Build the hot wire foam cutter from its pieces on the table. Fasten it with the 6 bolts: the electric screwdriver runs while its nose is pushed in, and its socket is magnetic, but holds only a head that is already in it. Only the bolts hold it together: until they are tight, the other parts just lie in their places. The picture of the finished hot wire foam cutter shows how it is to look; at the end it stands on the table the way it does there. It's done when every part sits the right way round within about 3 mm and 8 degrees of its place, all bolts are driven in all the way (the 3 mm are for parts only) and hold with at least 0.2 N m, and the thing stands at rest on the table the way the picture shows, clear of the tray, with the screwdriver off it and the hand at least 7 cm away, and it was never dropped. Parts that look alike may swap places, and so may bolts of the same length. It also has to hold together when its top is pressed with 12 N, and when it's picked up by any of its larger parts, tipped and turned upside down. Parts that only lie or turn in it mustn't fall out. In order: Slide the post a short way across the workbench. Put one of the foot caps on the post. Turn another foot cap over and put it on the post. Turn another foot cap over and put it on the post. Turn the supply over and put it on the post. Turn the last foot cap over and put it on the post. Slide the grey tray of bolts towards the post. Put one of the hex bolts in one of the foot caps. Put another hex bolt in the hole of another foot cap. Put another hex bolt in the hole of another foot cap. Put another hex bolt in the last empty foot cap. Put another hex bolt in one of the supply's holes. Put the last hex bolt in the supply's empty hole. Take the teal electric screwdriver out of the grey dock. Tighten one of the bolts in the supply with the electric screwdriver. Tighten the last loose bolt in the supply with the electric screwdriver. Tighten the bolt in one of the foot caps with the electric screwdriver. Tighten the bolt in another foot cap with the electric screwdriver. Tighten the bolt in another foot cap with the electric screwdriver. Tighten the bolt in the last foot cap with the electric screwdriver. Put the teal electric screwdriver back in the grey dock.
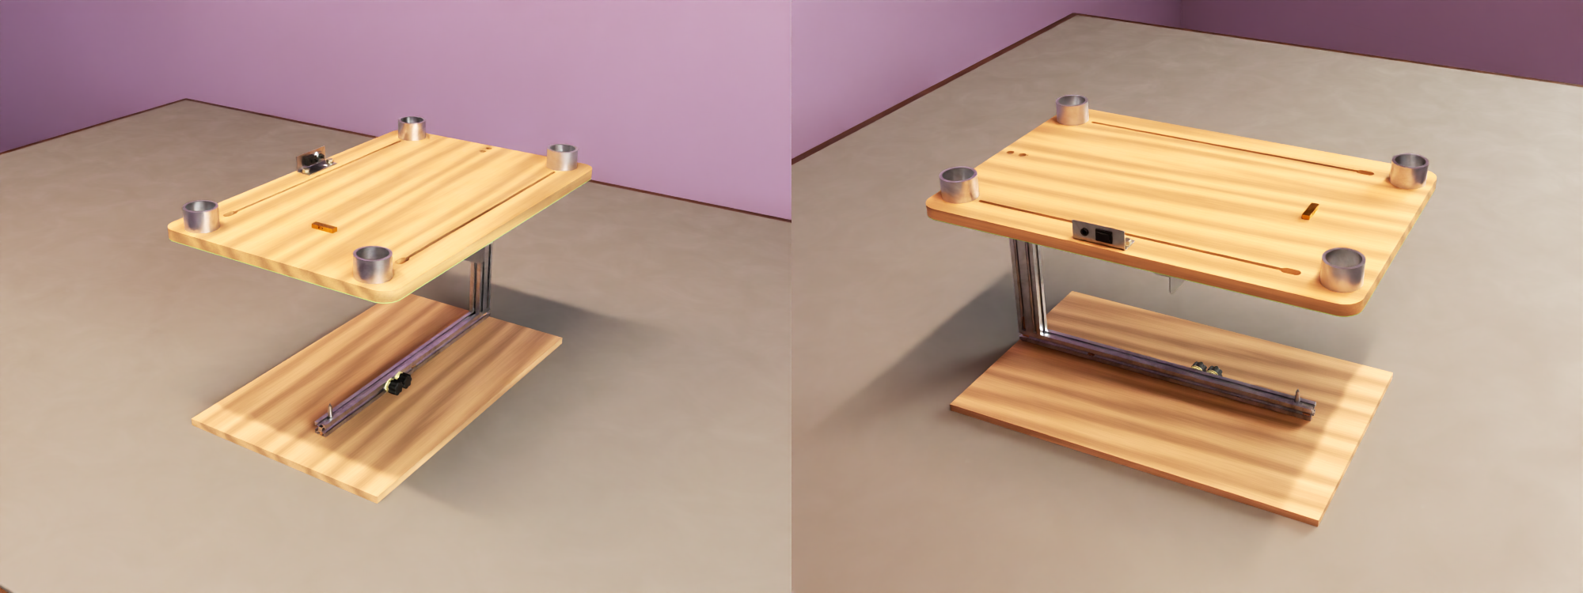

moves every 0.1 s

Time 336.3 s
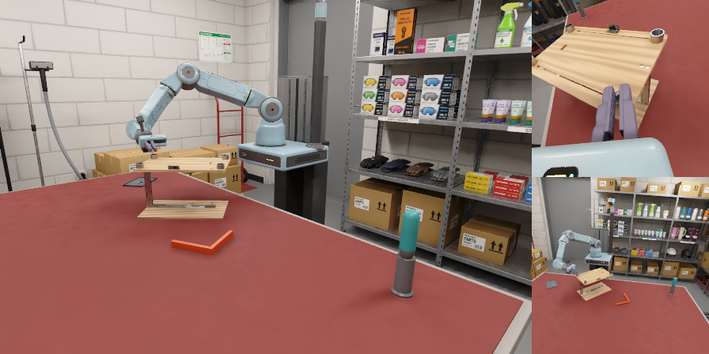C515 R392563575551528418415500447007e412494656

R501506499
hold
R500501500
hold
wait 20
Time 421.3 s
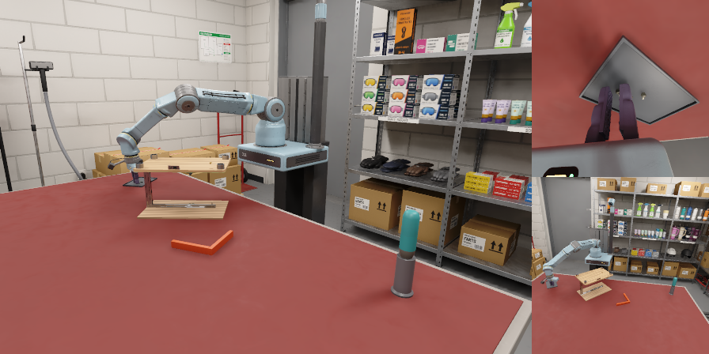C515 R351613636505600505436500577011e416517627

hold
hold
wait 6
R500500500500500500497
hold
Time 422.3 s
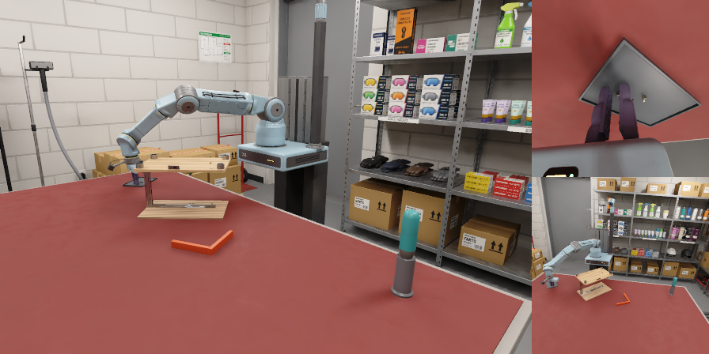C515 R351614636505600505436500577011e415518627

hold
hold
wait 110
R501498500
R501492500
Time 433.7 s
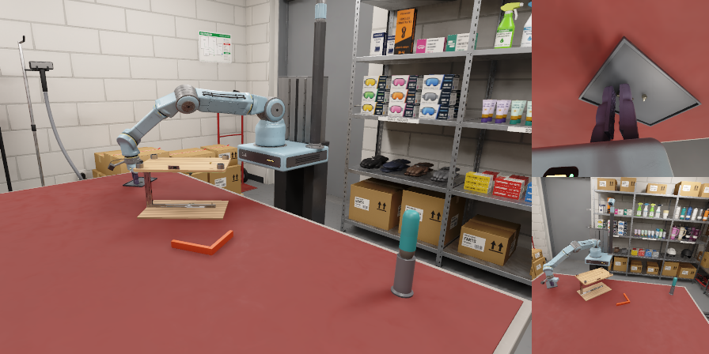C515 R351613636505600505436500577007e416517627

R501483498
R503473496500499499500
R508465492499497498500
R514459488498495497500
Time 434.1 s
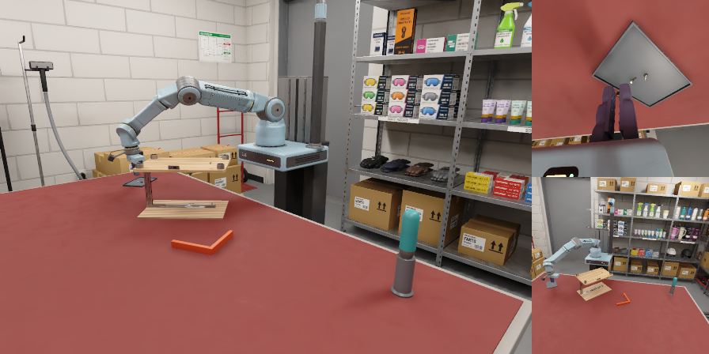C515 R353601634507600504433502574007e418509625

R519457482497492496500
R524458478495489494500
R528462474494486492500
R532467472493484492500
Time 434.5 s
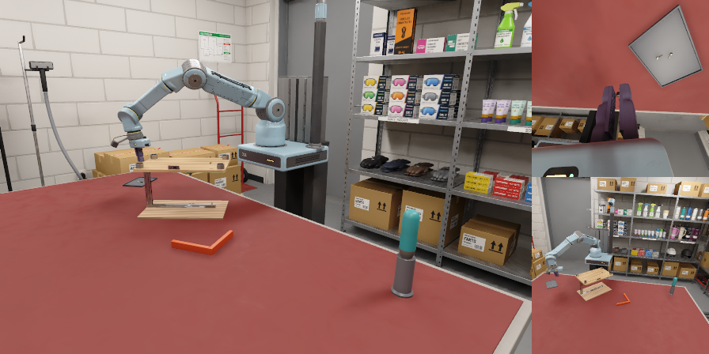C515 R364583624515599498422513561007e425492623

R536470469491482491500
R538474467489481490500
R538478467488480490500
R538480466487479490500
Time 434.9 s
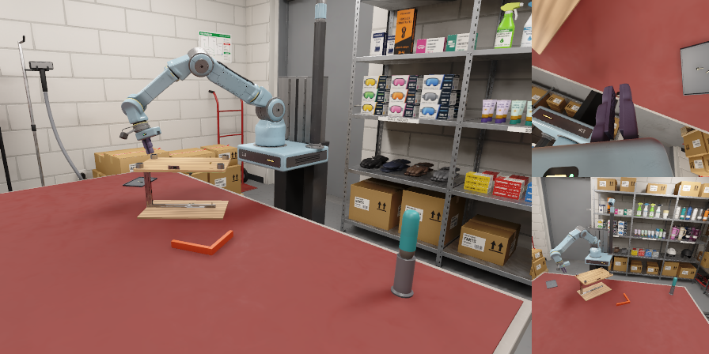C515 R380572609530595488411532532007e432480624

R538481465485478491500
R537483464483478491500
R538486464482479491500
R539488464481479491500
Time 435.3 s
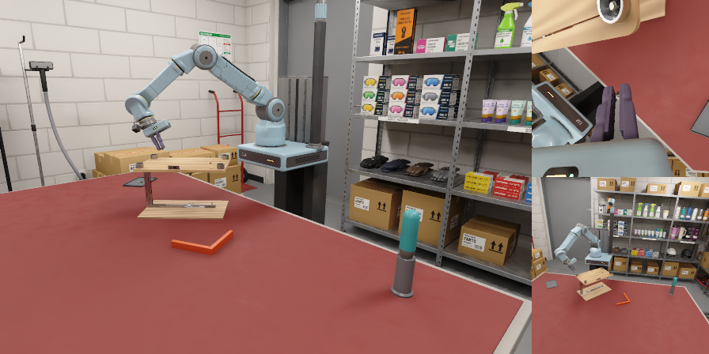C515 R396565594546586477412546493007e435474626

R540489464481479492500
R539490463480480493500
R538491462478482493500
R538493463477483493500
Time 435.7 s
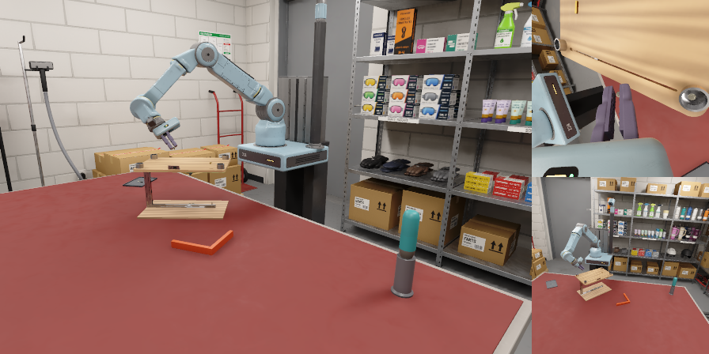C515 R413561578562572469424546454007e435473626

R539494464477484494500
R541495463477485495500
R540497463477487496500
R540499463477488496500
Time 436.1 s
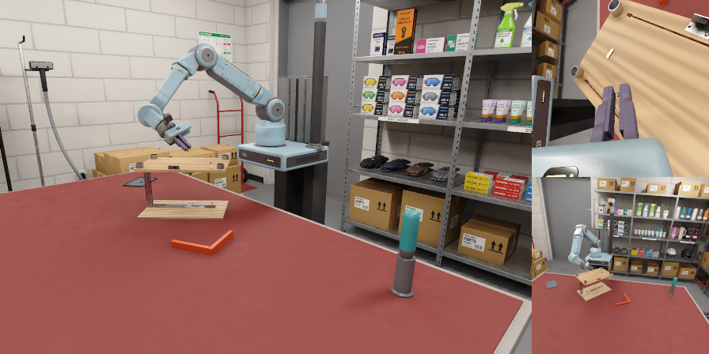C515 R430559561574555461440528426007e434475625

R539500465478489496500
R539502466479491497500
R536503467481493497500
R532504471485495498500e496516489
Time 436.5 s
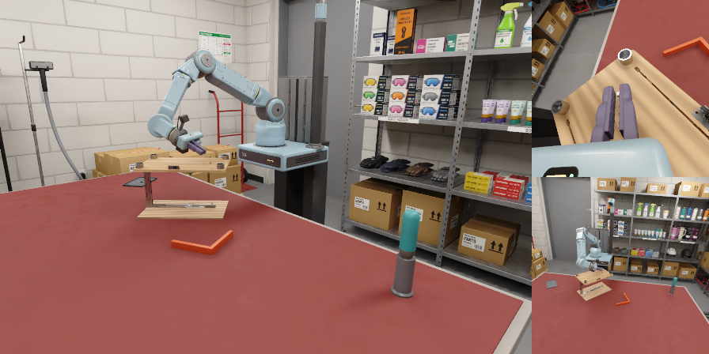C515 R446560546581540457451506413007e433482620

R525504477490497499500
R517503484495499499500
R509502491498499499500
R503501496499500500500
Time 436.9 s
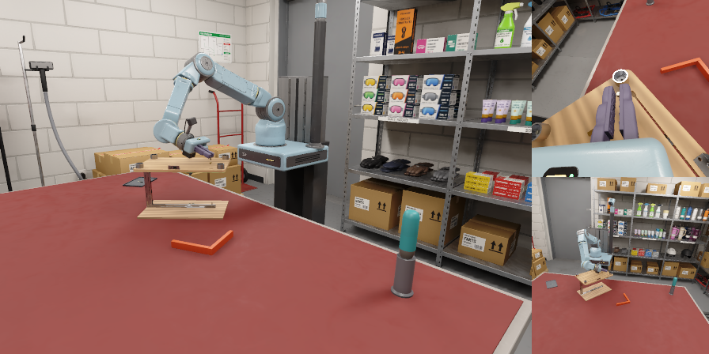C515 R453561540583536457453500412007e433486616

hold
hold
hold
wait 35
R503500499
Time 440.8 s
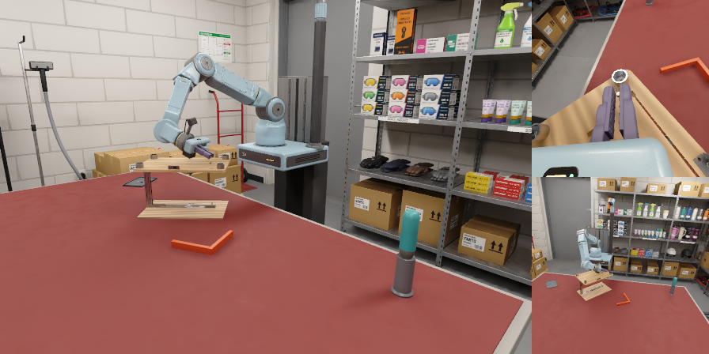C515 R453561540582536456453500412007e433486616

R508499496
R513499493
R517499491
R516502491
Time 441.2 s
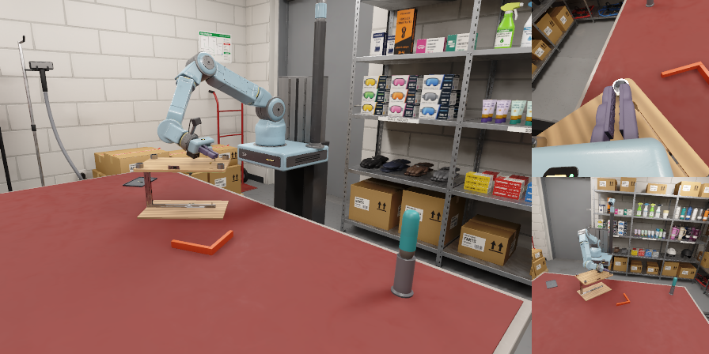C515 R457561537582536456453500412007e435485614

R514504493
R508507496
R503508499
R501506499
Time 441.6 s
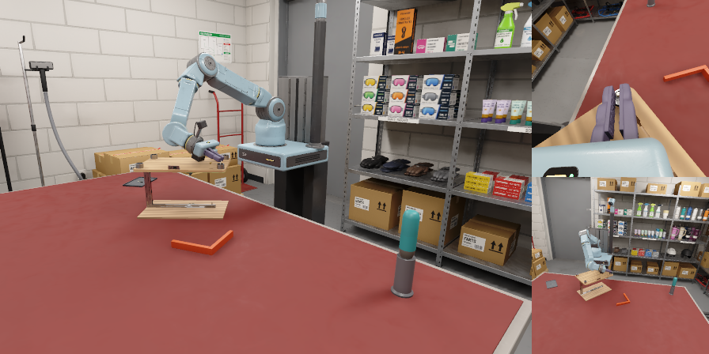C515 R461564535582536456453500412007e436487612

R500503500
hold
hold
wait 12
R500500499501500500500
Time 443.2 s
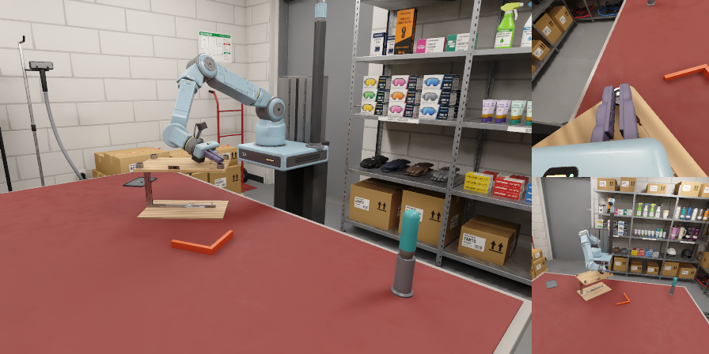C515 R461565535582536456453500412007e436487612

R500501499502500499500
hold
R500501500
hold
hold
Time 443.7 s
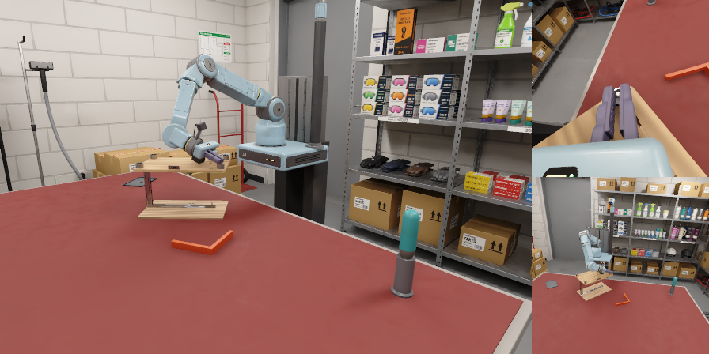C515 R461565535583536457453502412007e436488611

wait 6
R500500500499500500500
R500500501498500500500
hold
hold
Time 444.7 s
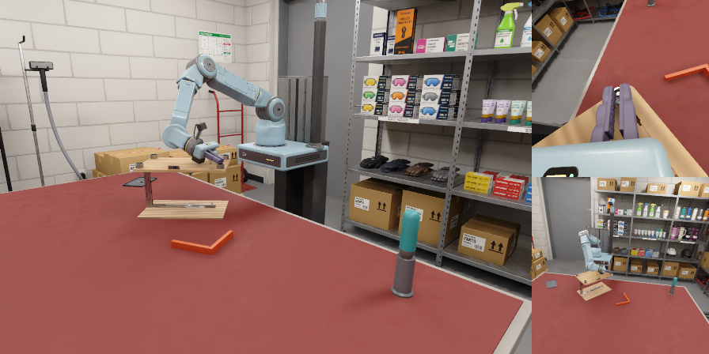C515 R461565535583535456453501412007e435488612

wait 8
R500500500499500500500
R500500500498500500500
hold
hold
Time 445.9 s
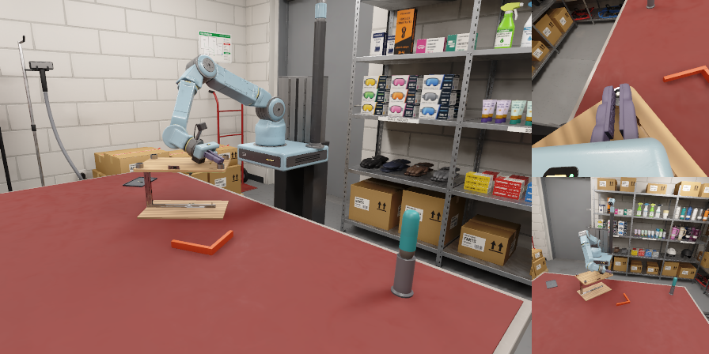C515 R461565535583535455453499412007e435488612

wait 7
R500500500500500500505
hold
hold
hold
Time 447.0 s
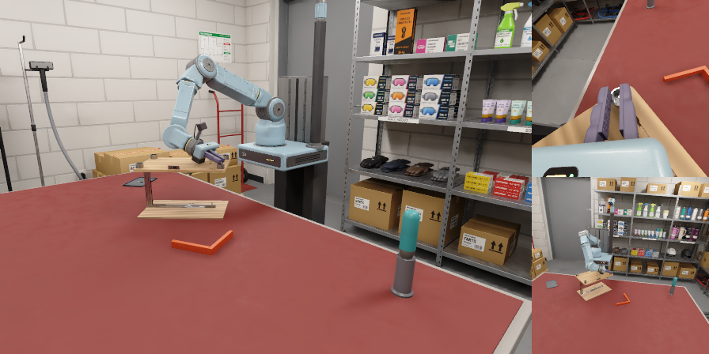C515 R461565535583535455453499412012e435488612

hold
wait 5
R500499500
R500497500500500500508
R500494498
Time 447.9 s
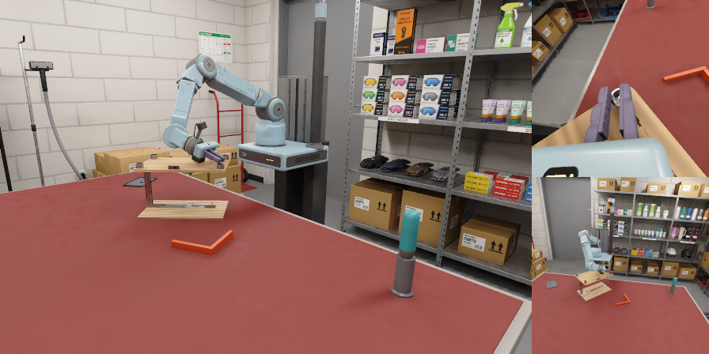C515 R461564535583535455453499412017e435488612

R499493496500500500518
R497494494
R496497493
R498499495
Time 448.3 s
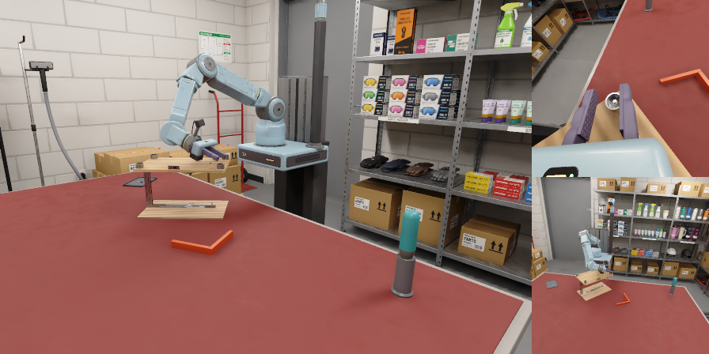C515 R460562532583535455453499412030e436487611

R500500498
hold
hold
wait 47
R498496501
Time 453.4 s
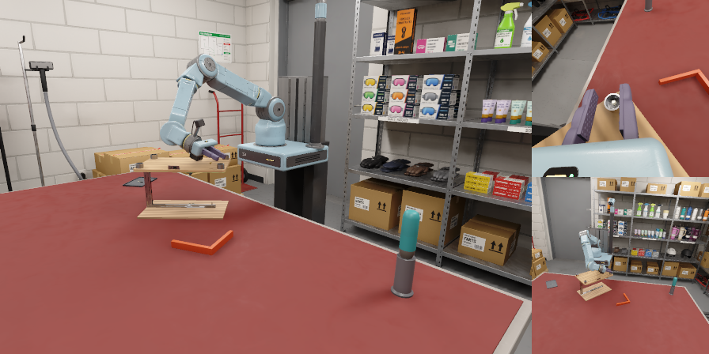C515 R460562532583535455453499412030e436487611

R496491503500500500503
R493483508501500501503
R489477512501500503493
R481475518502500505500
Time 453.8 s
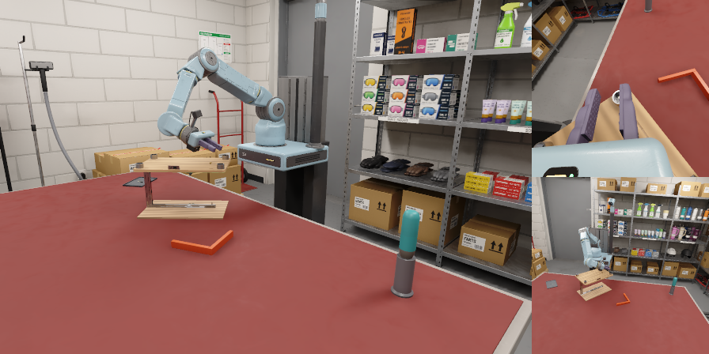C515 R456554536581538456453499412027e437481615

R473477524504500508500
R468485531505499510500
R465493535506499512500
R464501537507499513500
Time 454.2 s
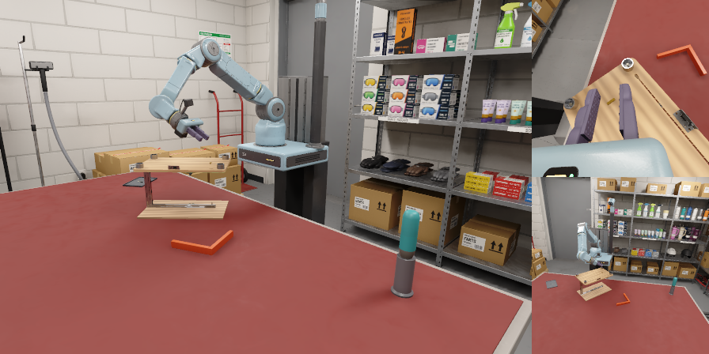C515 R442548550574554460453499412027e439471623

R464506537507499514497
R464511536506500514500
R464514534506500514500
R464516534507499514500
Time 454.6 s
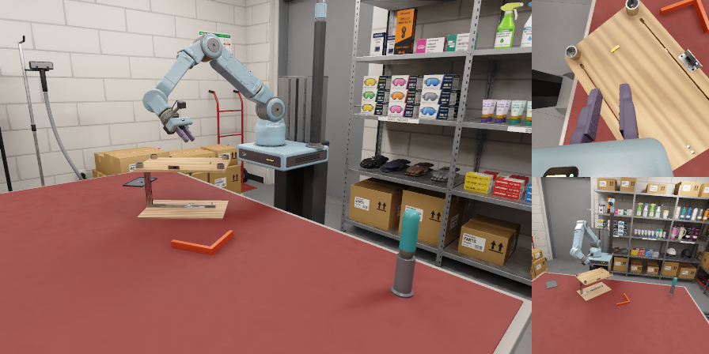C515 R427553566562571466454498411024e439466629

R464518534507499514500
R464520534507499514500
R466521533507499513497
R465523533506499513500
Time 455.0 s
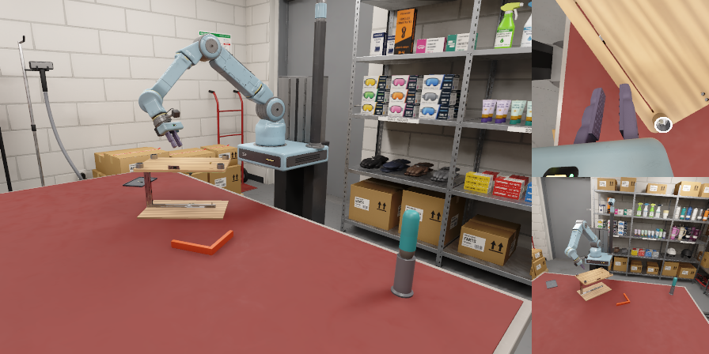C515 R412562581546585476456498410021e438465631

R464524534506499513500
R465524534506499512500
R466524532506499512500
R466525532506499512500
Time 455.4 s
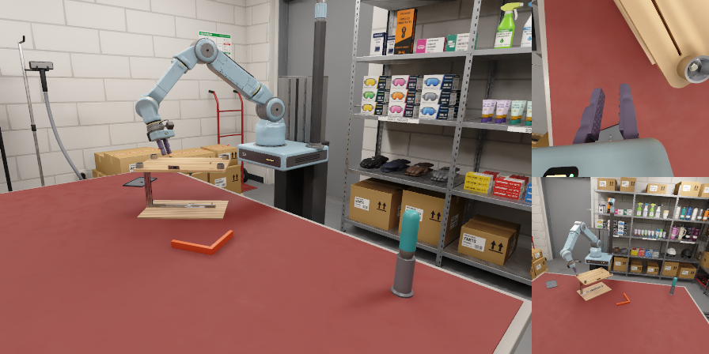C515 R398571595533593483458498409021e434469633

R467525531505499512500
R467525531505499511500
R467526530505499511500
R467527531505499510500
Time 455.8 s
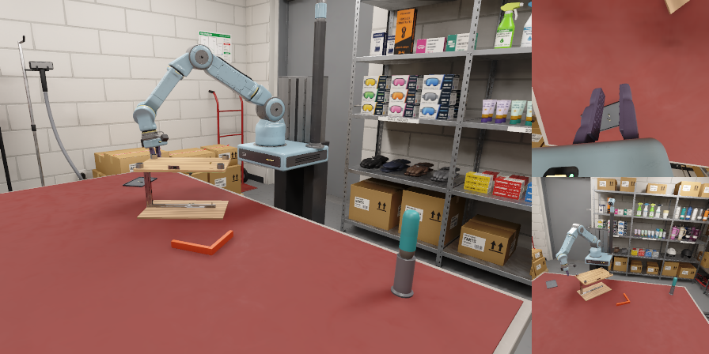C515 R384582608517598491460498408021e429474634

R468527532505498510500
R468527532504498510500
R469527530504498509500
R470528530503499508500
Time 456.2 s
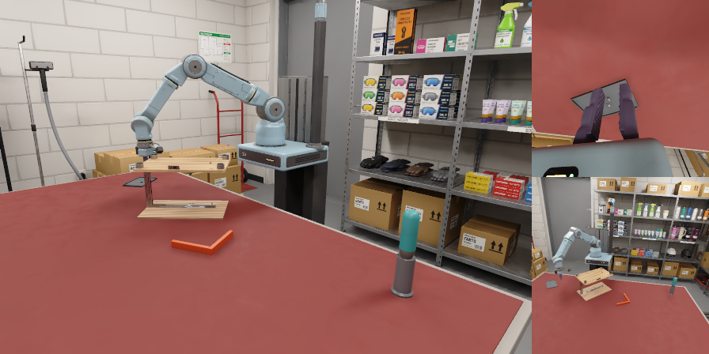C515 R369596624502600499463500407021e423483636

R470530530503499507500
R472529528503499506500
R477525522502499504500
R484518516501499503500
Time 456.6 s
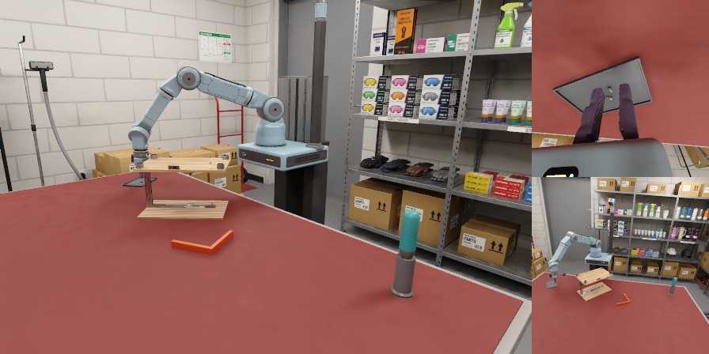C515 R358607635495600502465500406021e416495640

R489513511
R494507506
hold
hold
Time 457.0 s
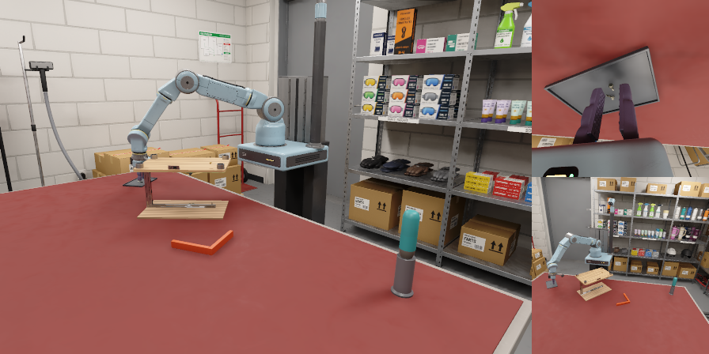C515 R356610638494600502465500406021e414499642

R500500499
hold
hold
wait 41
R500500500500500500495
